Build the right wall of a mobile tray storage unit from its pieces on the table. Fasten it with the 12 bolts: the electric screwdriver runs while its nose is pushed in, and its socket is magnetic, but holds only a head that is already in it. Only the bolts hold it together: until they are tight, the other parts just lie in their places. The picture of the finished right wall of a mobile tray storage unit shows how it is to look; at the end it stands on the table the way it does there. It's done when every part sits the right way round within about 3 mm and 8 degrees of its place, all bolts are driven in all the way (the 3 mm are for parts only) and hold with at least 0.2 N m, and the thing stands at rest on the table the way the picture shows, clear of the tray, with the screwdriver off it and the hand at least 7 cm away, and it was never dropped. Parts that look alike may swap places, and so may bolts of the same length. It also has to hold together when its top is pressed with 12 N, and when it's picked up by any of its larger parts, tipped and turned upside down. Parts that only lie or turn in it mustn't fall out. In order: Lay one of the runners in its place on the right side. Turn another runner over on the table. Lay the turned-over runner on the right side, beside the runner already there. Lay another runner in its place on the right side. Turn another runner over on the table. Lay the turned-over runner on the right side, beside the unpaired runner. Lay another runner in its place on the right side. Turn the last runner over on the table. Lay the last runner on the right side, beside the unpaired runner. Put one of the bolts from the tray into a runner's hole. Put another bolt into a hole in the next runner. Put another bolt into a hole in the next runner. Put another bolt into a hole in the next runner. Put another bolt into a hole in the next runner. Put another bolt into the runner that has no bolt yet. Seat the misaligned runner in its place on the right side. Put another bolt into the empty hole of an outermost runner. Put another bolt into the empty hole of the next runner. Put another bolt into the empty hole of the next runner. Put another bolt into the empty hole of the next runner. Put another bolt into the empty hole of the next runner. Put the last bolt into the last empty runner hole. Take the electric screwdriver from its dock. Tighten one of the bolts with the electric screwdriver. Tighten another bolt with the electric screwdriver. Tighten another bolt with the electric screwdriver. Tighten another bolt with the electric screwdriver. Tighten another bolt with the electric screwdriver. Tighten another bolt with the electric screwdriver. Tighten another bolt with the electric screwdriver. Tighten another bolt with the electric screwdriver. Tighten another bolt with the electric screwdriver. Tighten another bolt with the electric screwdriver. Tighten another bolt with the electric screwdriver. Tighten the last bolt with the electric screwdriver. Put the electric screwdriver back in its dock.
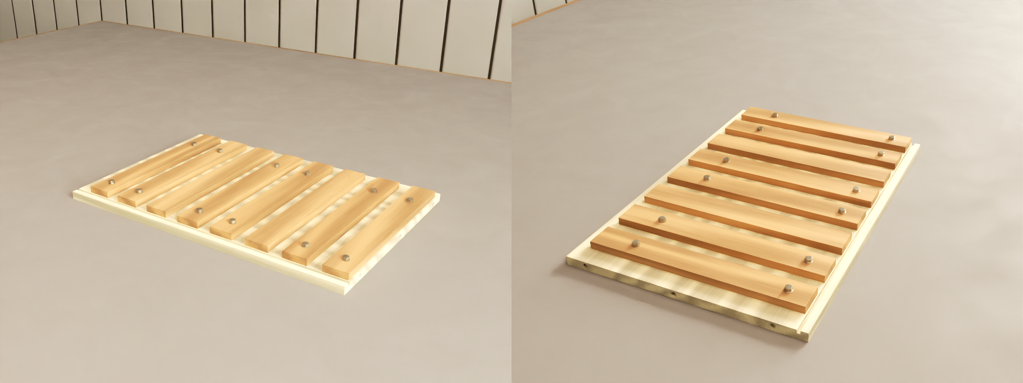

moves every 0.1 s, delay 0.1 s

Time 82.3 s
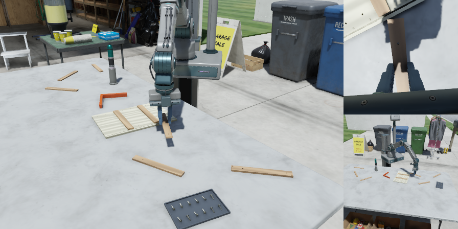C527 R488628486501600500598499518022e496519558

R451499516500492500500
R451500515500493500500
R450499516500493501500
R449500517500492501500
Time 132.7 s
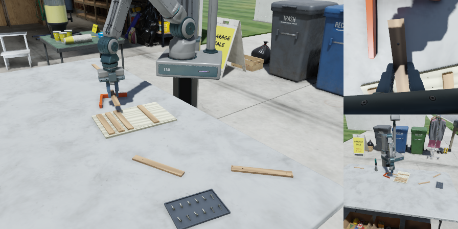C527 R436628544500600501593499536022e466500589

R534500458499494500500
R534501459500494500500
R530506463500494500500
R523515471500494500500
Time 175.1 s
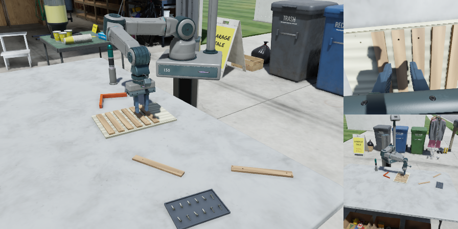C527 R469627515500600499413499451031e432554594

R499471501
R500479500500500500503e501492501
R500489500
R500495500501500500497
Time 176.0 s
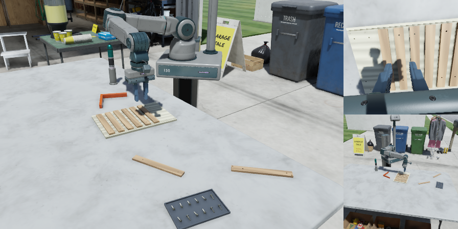C527 R469617515500600500413500451030e432549594

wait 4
R501500500 B500500502
R503500499500499500500 B500500508
R508500497500498500500 B500500517
R515500495500497500500 B500500528
R521500494500496500500 B500500537
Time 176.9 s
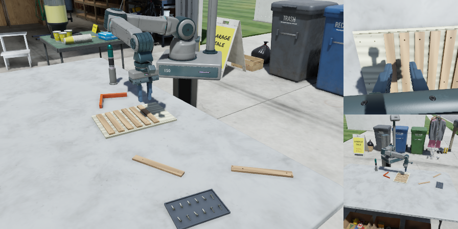C527 R478617512500600500416500446030e436549589

R523500495500496500500 B500500545
R521500496500496500500 B500500552
R519500497500496500500e508502489 B500500560
R518500498500496500500 B501500566
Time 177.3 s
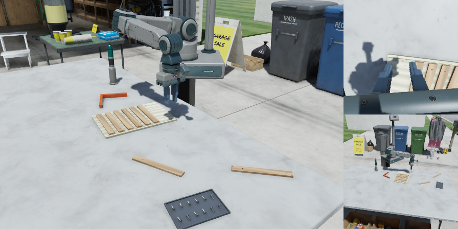C527 R508617507500600500429500430030e451549574

R517500499500497500500 B501500572
R516500500500497500500 B501500577
R514499501500497500500 B501500581
R512499502 B501500583
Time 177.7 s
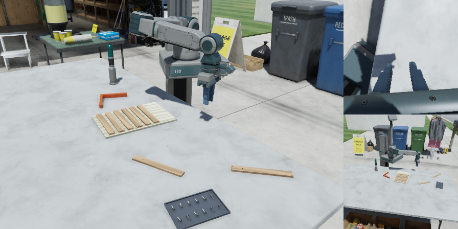C527 R547617510500600500450500413030e474549559

R509500502500498500500 B501500585
R506500502 B501500587
R503500501 B501500586
B501499584
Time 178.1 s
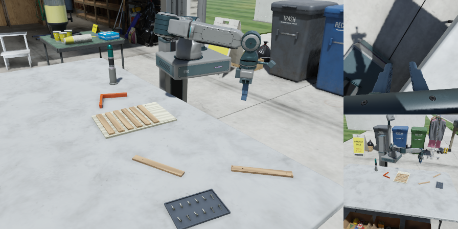C527 R584617523500600500474500403030e501548550

R498500499 B501499581
R495500498500501500500e496503500 B501499577
R493500496 B501499572
R492500494500502500500 B501499566
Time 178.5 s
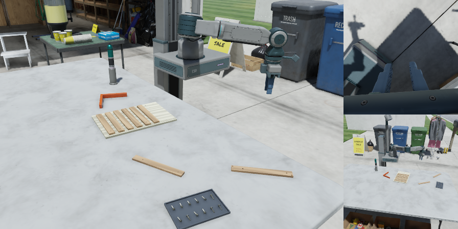C527 R610617540500600500496500400030e523549549

R490500492500503500500 B501499560
R488500490500503500500 B501499552
R487500489500503500500 B501499544
R486500487500504500500 B501499535
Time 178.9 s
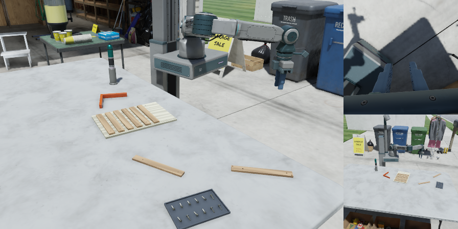C527 R623617551500600500507500400030e536549551

R485499486500504500500e485502499 B501499526
R485499485500504500500 B501499517
R484500484500504500500
R484500484500504500500 B504499499
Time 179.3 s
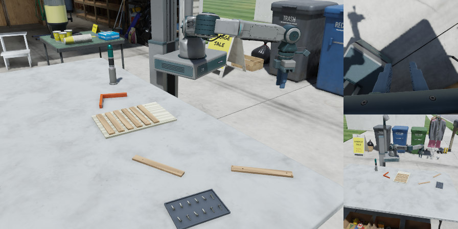C527 R623617551500600500507500400030e536549552

R484500484500504500500 B510499491
R486500485500504500500 B517499485
R488501488500504500500 B524499482
R491500493e491503500 B531499480
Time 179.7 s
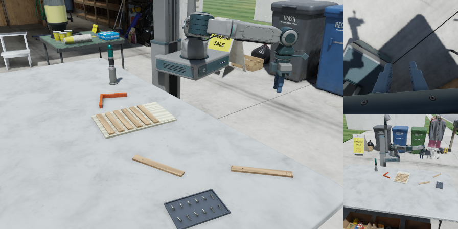C527 R615617536500600500495500400030e529548547

R493500495500502500500 B538499476
R494501495500502500500 B545499470
R492500493500502500500 B551498463
R490500493500502500500 B555498458
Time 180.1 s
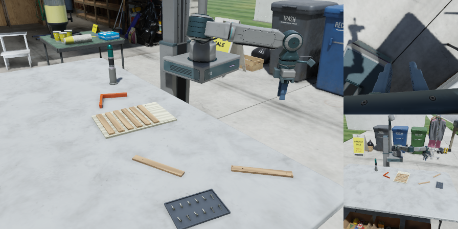C527 R612617512500600500482500402030e528549535

R489500493500503500500 B560498453
R490500496 B564498450
R491501495500502500500 B568497444
R491501496500502500500 B570497441
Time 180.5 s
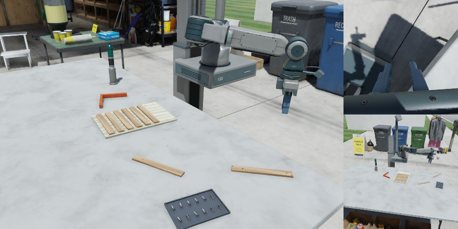C527 R603617479500600499464499407030e525548518

R491500497500503500500 B573497438
R493500498 B574497437
R494500499 B574497434
R495500499500501500500 B574496434
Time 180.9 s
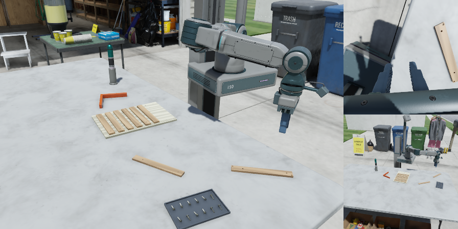C527 R588617444500600500445500417030e520548499

R496499500 B573496434
B572496436
R501500500 B569497439
R504500500500499500500 B566497441
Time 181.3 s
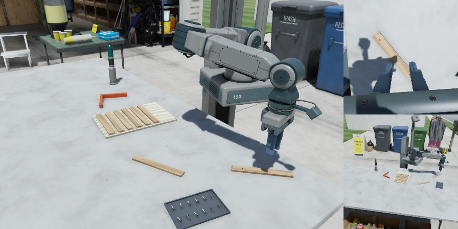C527 R569617413500600500429499429030e512548481

R505500500 B562497443
R504499500500499500500 B558497446
R505499500500499500500e502504497 B553497452
R509500499500498500500 B547498458
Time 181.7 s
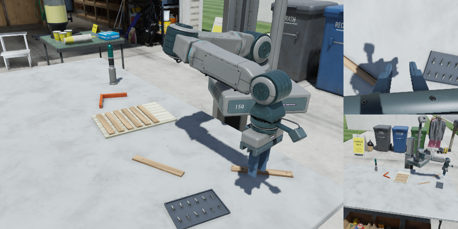C527 R551617391500600500420500440030e505548466

R511500498500497500500 B541498464
R513499497500497500500 B535499470
R513500497500497500500 B528499476
R514500497500497500500 B520499484
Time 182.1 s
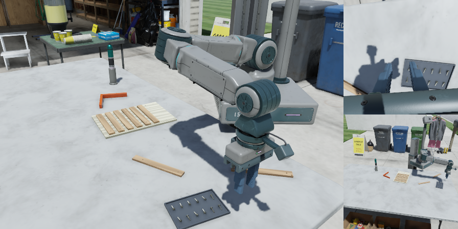C527 R543617378500600500417500444030e501549455

R515499497499497500500 B513499489
R515499497499497500500
R513500497500497500500
R510500499
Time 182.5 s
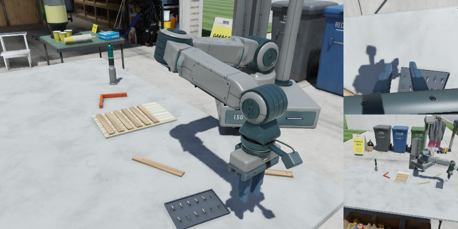C527 R546617374500600500419500442030e502548449

R506500499
hold
hold
hold
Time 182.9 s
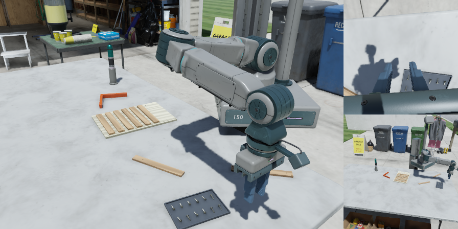C527 R547617374500600500419500442030e502548449

hold
R501500500500499500500
hold
R502500500
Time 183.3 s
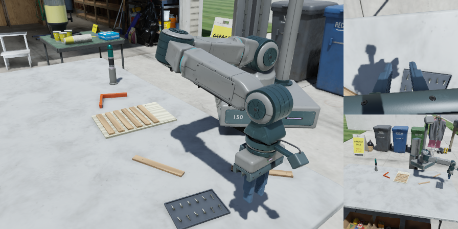C527 R547617374500600500419500441030e502548449

R499500500
R499500500
hold
hold
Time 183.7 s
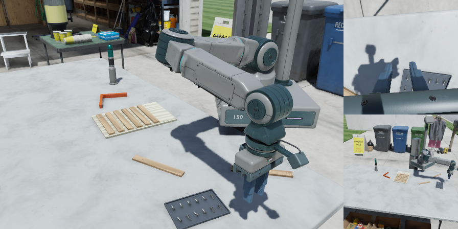C527 R547617374500600500419500441030e502548449

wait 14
R500501500500500501500
R499504498499499503500
R498507496498497506500e505492495
R497510495497496509500
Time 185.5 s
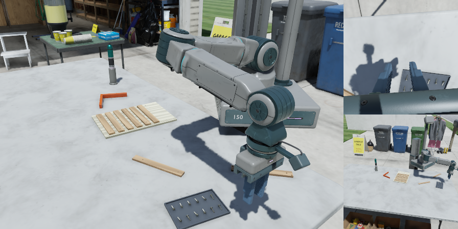C527 R547619373495600498420495440030e503547448

R495512494495494512500e512483492
R493514493494492515500e515479491
R491513491493490517500e518476489
R489511490493488518500e520474488
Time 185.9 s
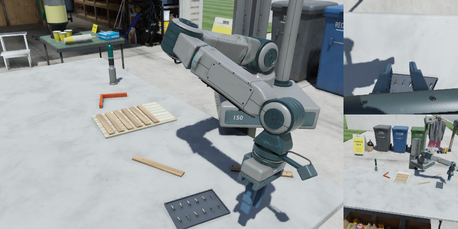C527 R544624370476596489431475433030e509539444

R486510490492485519500e523471488
R484506489492483520500e526469490
R483502489492481519500e528467492
R482497489492480518500e530466495
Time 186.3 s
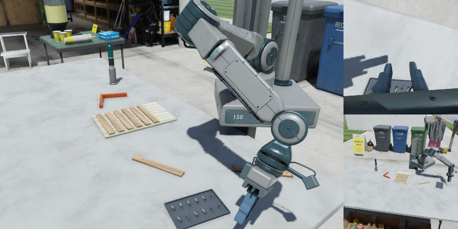C527 R537628365455584470458451423030e520527439

R479493490492479515500e529464499
R477492492492480511500e527464504
R474491496493482504500e522466509
R473494503495485496500e516469514
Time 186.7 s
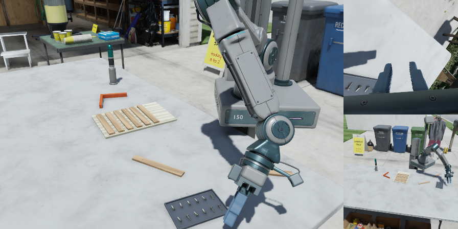C527 R528625362455572448490438423030e531512441

R472497512499489490500e510473517
R473501522502494487500e506478518
R474502531506497485500e503481519
R474502540509499485500e503482519
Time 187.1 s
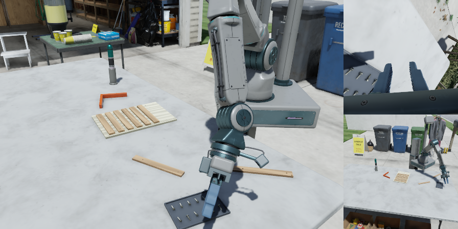C527 R516625370473579445488441420030e533502448

R474501548512502485500
R475501555514505486500
R476499558516506488500e504486516
R478496561516507489500
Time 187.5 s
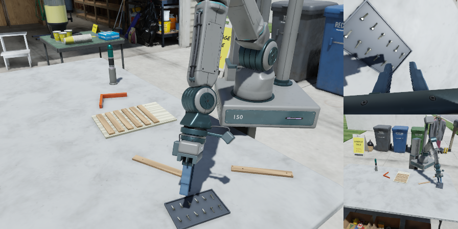C527 R506625391488592462474460412030e534496456

R480494562517508491500
R483492558516509492500e506490510
R487492552515509493500
R488491547513508495500e503493509
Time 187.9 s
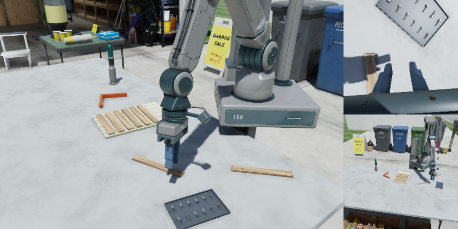C527 R498621416496599485459485410030e536491461

R491492539511507496500
R494493530509505497500
R497495520507504498500e501498503
R498497510
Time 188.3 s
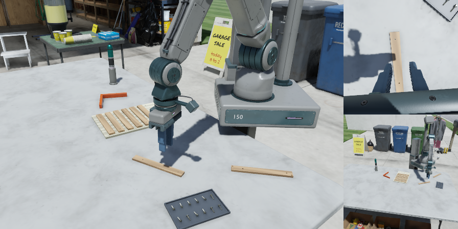C527 R495618430500600498451499413030e537489464

R499499504
hold
hold
hold
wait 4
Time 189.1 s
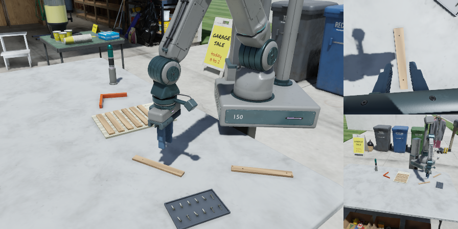C527 R495618431500600499451499413030e537489464

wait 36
R500503500500500500507
R500514499
R500526499500500500503
R501534499
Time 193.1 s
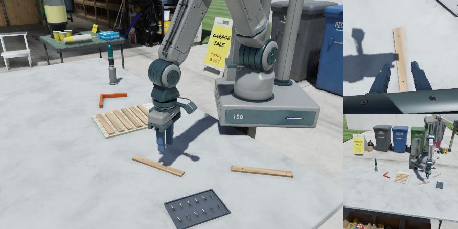C527 R495624431500600499451499413040e534492462

R502534500
R501526501
R500516501
hold
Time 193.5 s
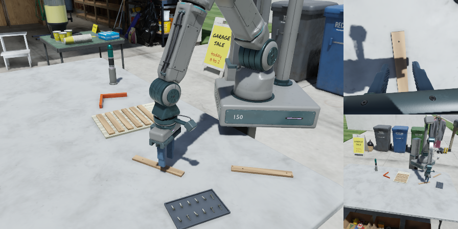C527 R495635431500600499451499413040e529499457

R500501500
hold
hold
R500500500
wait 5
R500500500501500500503
R499505500
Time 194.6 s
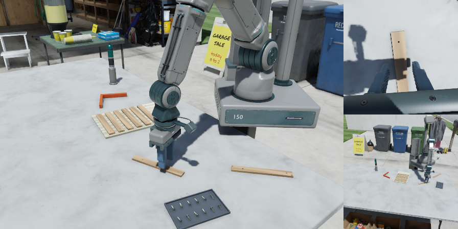C527 R495635431500600499451499413040e529499457

R498512500500500500489
R498515501
R498512501
R500506500
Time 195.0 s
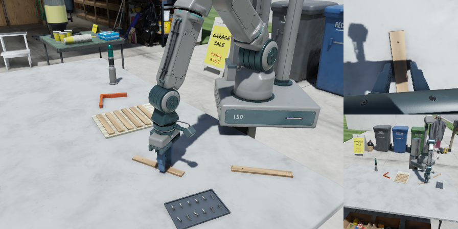C527 R495640431500600500451500413032e526502455

hold
hold
R500500500500500500468
hold
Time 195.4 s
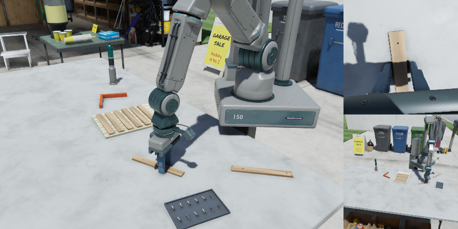C527 R495641431500600500451500413032e526503455

hold
hold
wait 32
R500496501
R500486503
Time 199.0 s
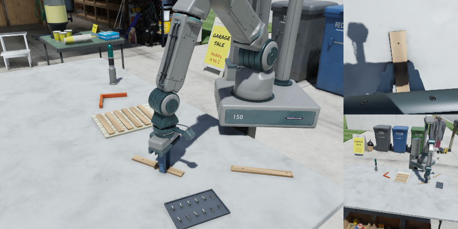C527 R495640431500600500451500413022e526502455

R499476509500501500500
R497470521500504500500
R493472533500506500500
R489484544500507500500
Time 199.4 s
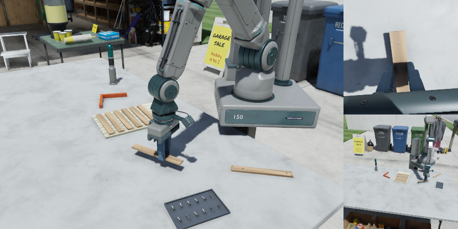C527 R493629439499600499447499415022e530494463

R487495550501508500500
R486500553501509500500
R487501554500509500500
R486502554500509500500e486498533
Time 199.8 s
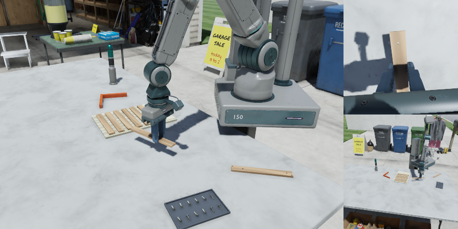C527 R488628460499600500437499423022e526491474

R485502554500508500500
R486501554501508500500
R488501555501509500500
R490501555500509500500
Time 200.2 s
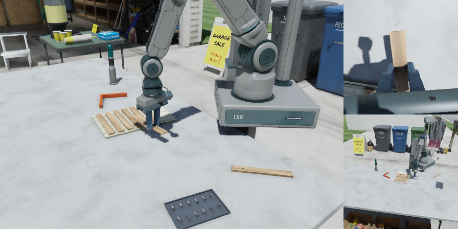C527 R482629483500600500428500431022e521491488

R494500556500509500500
R502498556500510500500
R509498554500510500500
R512498553500510500500
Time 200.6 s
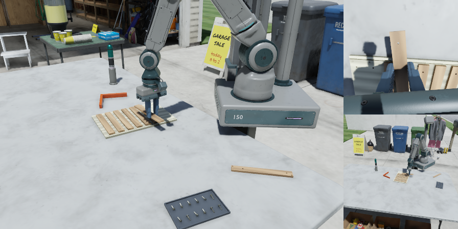C527 R482628506500600500419499442022e520490501

R513503550501509500500
R509513539501507500500
R504521526500505500500
R500519513
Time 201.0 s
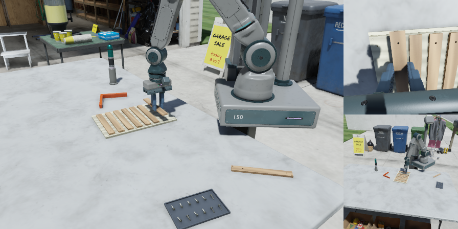C527 R485633523500600500413500451022e518493512

R499513505
hold
hold
hold
